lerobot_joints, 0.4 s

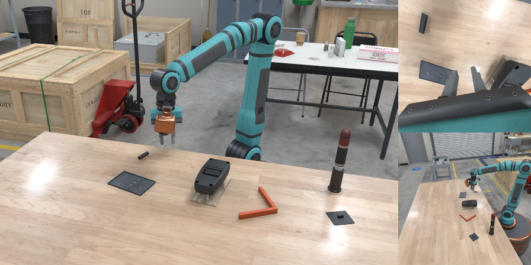R joints 33 -12 119 6 70 -57, 470 -235 133, 11 5 -99, -39 92 1, 30. Camera 1648 191 787, -87 -23 -44, -26 97 1
{"j1.pos": 32.6, "j2.pos": -12.3, "j3.pos": 119.1, "j4.pos": 6.3, "j5.pos": 69.6, "j6.pos": -57.3, "grip.pos": 27}

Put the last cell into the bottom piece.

{"j1.pos": 39.8, "j2.pos": -9.5, "j3.pos": 117.9, "j4.pos": 2.5, "j5.pos": 69.0, "j6.pos": -42.4, "grip.pos": 27}
